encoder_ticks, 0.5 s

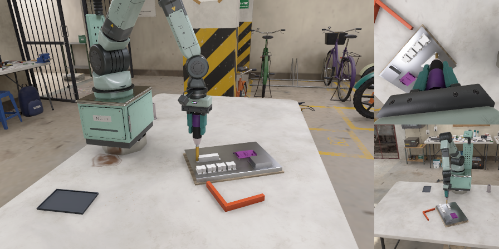R joints 29 34 19 129 -31 22 -69, 357 -110 910, -1 -1 -100, -100 9 1, 33. Camera 550 -932 1271, -25 89 -37, 97 26 -2
2377,2436,2267,3514,1700,2293,1268,33

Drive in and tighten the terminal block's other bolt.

2369,2443,2257,3514,1694,2282,1276,1
